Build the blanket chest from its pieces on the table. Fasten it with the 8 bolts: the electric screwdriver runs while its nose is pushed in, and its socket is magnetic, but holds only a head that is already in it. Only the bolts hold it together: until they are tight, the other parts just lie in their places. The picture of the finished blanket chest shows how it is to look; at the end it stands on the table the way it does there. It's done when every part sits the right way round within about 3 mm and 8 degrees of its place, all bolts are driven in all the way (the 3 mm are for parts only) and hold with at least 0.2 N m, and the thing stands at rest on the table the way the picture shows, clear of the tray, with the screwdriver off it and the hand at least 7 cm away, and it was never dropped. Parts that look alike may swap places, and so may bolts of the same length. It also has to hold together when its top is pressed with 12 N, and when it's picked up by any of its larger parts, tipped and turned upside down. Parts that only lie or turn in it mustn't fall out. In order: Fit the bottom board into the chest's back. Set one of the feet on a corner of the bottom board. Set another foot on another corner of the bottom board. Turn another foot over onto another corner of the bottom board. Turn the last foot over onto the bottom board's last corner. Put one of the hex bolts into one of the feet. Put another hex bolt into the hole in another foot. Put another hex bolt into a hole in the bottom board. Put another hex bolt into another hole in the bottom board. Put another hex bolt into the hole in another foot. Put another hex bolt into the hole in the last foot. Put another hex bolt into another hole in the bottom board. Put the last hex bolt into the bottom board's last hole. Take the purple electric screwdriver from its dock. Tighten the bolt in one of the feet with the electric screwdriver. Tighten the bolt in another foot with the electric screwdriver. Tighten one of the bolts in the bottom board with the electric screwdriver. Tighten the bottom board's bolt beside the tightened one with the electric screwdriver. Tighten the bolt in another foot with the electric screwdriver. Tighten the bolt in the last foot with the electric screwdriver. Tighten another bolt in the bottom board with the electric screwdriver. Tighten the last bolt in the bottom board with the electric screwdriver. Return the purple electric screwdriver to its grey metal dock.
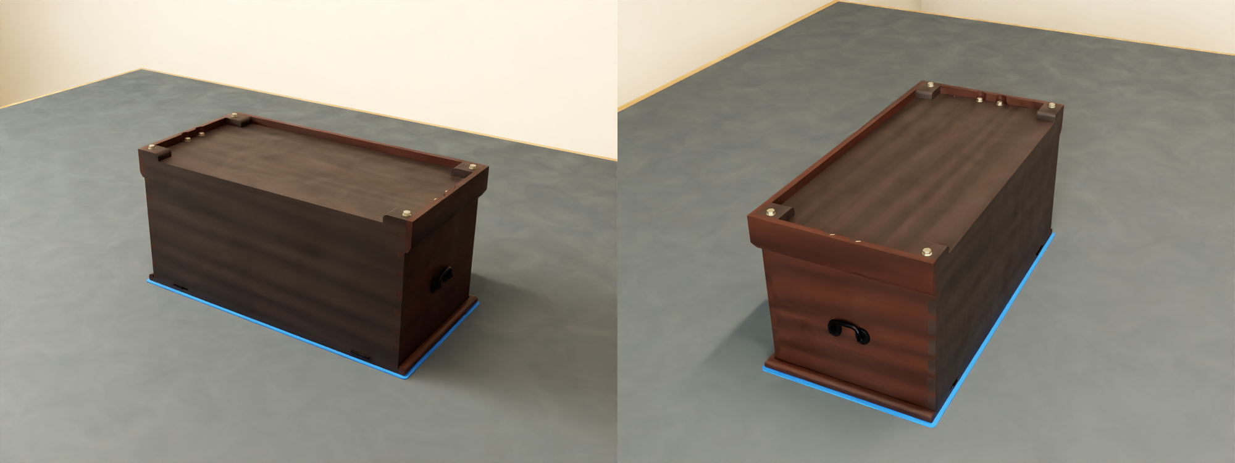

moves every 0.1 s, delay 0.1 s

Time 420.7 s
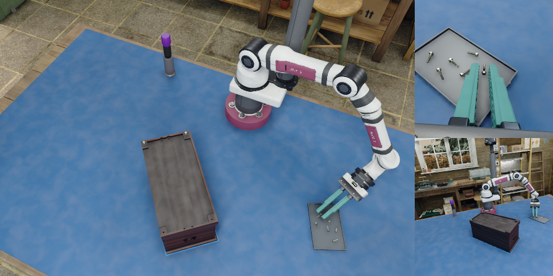C555 R590768360430555454446501584013

hold
hold
hold
hold
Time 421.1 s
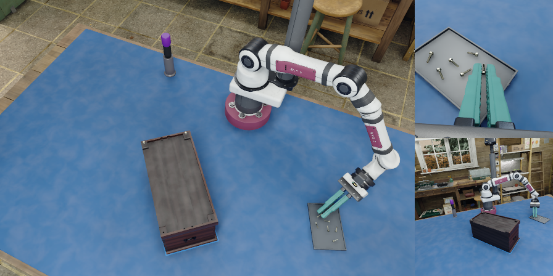C555 R590768360430555454446501584006

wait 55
R499498500
R499490499
R496480497500501499500
R485473493502505496500
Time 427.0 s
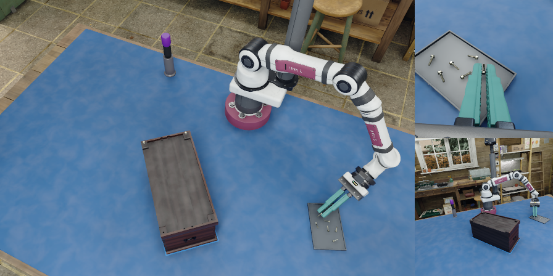C555 R589764360431556454446502584006

R474470489504510492500
R466472486506516488500
R462474485507520484500
R461475485506521482500
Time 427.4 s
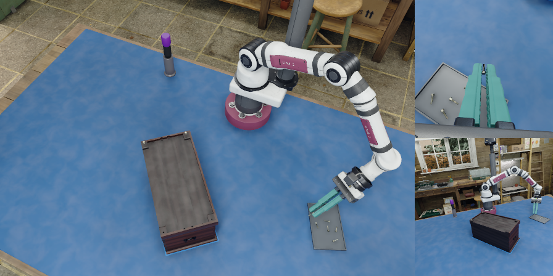C555 R576752354435571474465502594006

R460476485505520482500
R459478484503519483500
R457480485502519483500
R457481487501519483500
